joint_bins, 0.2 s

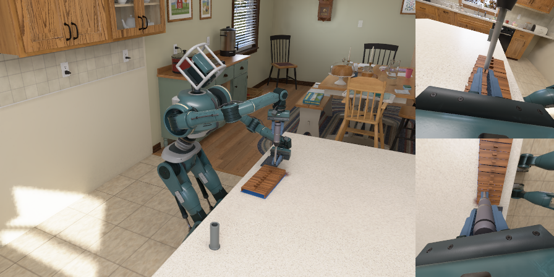R joints 107 0 -89 62 -76 99 137, 498 46 286, 0 0 -100, -96 -28 0, 33. L joints 38 35 -47 80 -52 59 -85, 498 56 100, 3 -98 -19, -100 -3 0, 12. Torso joints 342. Base. Camera 1035 -1652 985, -45 80 -39, 87 49 0

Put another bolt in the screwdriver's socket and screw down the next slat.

128 132 128 132 128 128 125 0 130 131 127 129 128 130 132 27 128 128 128 128
